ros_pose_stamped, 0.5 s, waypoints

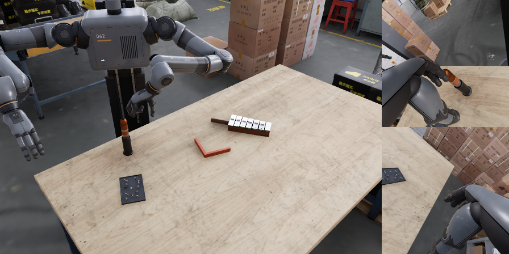R 555 -322 259, 0 0 -100, 87 50 0, 96, tips 17 -13 122, 29 106 123, 6 107 125, -18 107 121. L 373 79 230, 0 1 -100, 27 96 1, 63, tips 17 -7 123, 27 -86 125, 6 -86 124, -13 -40 66. Base. Camera 1529 95 991, -80 13 -59, 17 99 -1
right_pose: {position: {x: 0.5554, y: -0.3215, z: 0.2591}, orientation: {x: 0.502, y: 0.865, z: -0.001, w: 0.002}}
right_gripper: {position: 0.0960}
right_thumb: {thumb_x: 0.0169, thumb_y: -0.0127, thumb_z: 0.1220}
right_index: {index_x: 0.0291, index_y: 0.1060, index_z: 0.1235}
right_middle: {middle_x: 0.0056, middle_y: 0.1069, middle_z: 0.1246}
right_ring: {ring_x: -0.0180, ring_y: 0.1069, ring_z: 0.1211}
left_pose: {position: {x: 0.3731, y: 0.0791, z: 0.2303}, orientation: {x: -0.135, y: -0.991, z: -0.006, w: 0.003}}
left_gripper: {position: 0.0626}
left_thumb: {thumb_x: 0.0167, thumb_y: -0.0070, thumb_z: 0.1234}
left_index: {index_x: 0.0271, index_y: -0.0857, index_z: 0.1247}
left_middle: {middle_x: 0.0056, middle_y: -0.0864, middle_z: 0.1244}
left_ring: {ring_x: -0.0131, ring_y: -0.0403, ring_z: 0.0663}
base: {forward: 0.0000, left: 0.0000, turn_left: 0.000}

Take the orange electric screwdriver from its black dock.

right_pose: {position: {x: 0.5556, y: -0.3218, z: 0.2588}, orientation: {x: 0.502, y: 0.865, z: 0.000, w: 0.001}}
right_thumb: {thumb_x: 0.0168, thumb_y: -0.0126, thumb_z: 0.1220}
right_index: {index_x: 0.0291, index_y: 0.1059, index_z: 0.1235}
right_ring: {ring_x: -0.0180, ring_y: 0.1068, ring_z: 0.1211}
left_pose: {position: {x: 0.3681, y: -0.0213, z: 0.2411}, orientation: {x: -0.257, y: -0.966, z: -0.003, w: 0.002}}
left_gripper: {position: 0.0625}
left_thumb: {thumb_x: 0.0167, thumb_y: -0.0062, thumb_z: 0.1234}
left_index: {index_x: 0.0271, index_y: -0.0861, index_z: 0.1246}
left_middle: {middle_x: 0.0056, middle_y: -0.0869, middle_z: 0.1243}
left_ring: {ring_x: -0.0132, ring_y: -0.0403, ring_z: 0.0664}
